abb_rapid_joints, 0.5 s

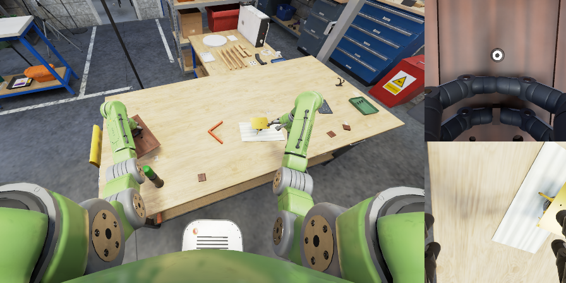R joints 19 7 47 61 56 -139 5, 561 -346 171, 14 -1 -99, 86 50 12, 126, tips 18 -74 147, 18 74 147, -18 74 147, -18 -74 147. L joints 26 26 21 55 29 -105 138, 608 474 90, 20 16 -97, 65 -76 1, 0, tips 18 6 129, 18 -4 129, -18 -8 130, -18 11 130. Torso joints 723. Base. Camera 101 10 796, 55 0 -84, 1 -100 1
T_ROB_R: MoveAbsJ [19.2,7.5,47.4,61.4,56.1,-138.8,5.3], vmax, fine, tool0;
T_ROB_R: g_MoveTo 126.1;
T_ROB_R: Set_thumb [18.4,-73.9,146.6];
T_ROB_R: Set_index [18.4,73.8,146.7];
T_ROB_R: Set_middle [-18.4,73.8,146.7];
T_ROB_R: Set_ring [-18.4,-73.8,146.7];
T_ROB_L: MoveAbsJ [25.5,25.6,21.5,54.6,29.2,-105.3,138.2], vmax, fine, tool0;
T_ROB_L: g_MoveTo 0.0;
T_ROB_L: Set_thumb [18.4,5.6,128.9];
T_ROB_L: Set_index [18.4,-4.2,129.0];
T_ROB_L: Set_middle [-18.4,-8.1,130.3];
T_ROB_L: Set_ring [-18.4,10.8,130.3];
Set_torso [722.6];
Set_base [0.0,0.0,0.0];

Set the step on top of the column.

T_ROB_R: MoveAbsJ [19.3,7.6,47.3,61.3,56.2,-138.8,5.2], vmax, fine, tool0;
T_ROB_R: Set_thumb [18.4,-73.8,146.7];
T_ROB_R: Set_index [18.4,73.6,146.7];
T_ROB_R: Set_middle [-18.4,73.6,146.7];
T_ROB_R: Set_ring [-18.4,-73.6,146.7];
T_ROB_L: MoveAbsJ [25.4,25.6,21.7,54.6,29.4,-105.7,138.6], vmax, fine, tool0;
T_ROB_L: Set_thumb [18.4,-9.3,117.8];
T_ROB_L: Set_index [18.4,18.8,110.9];
T_ROB_L: Set_middle [-18.4,16.5,110.7];
T_ROB_L: Set_ring [-18.4,-15.1,110.2];
Set_base [35.1,-96.8,0.0];
